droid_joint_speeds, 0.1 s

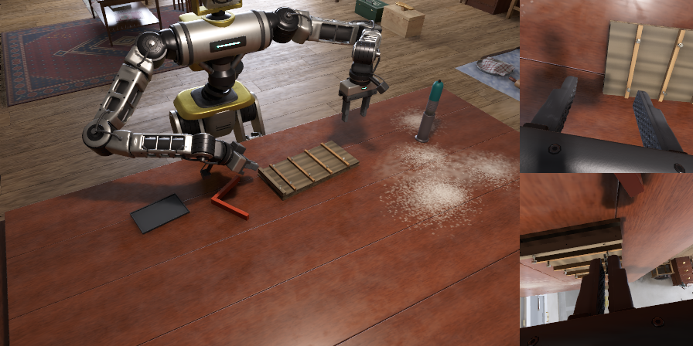R joints 43 46 -65 114 91 -55 129, 342 -29 71, -10 74 -66, -98 -17 -4, 6. L joints 53 72 -46 121 85 -103 44, 359 319 168, 0 0 -100, 0 -100 0, 60. Torso joints 373. Base. Camera 1241 -427 880, -69 32 -65, 43 90 -1

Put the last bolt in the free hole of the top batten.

[-0.06, -0.05, -0.04, -0.08, -0.06, 0.07, 0.05, 1.00, 0.00, 0.00, 0.00, 0.00, 0.00, 0.00, 0.00, 0.45, 0.000, 0.000, 0.000, 0.00]
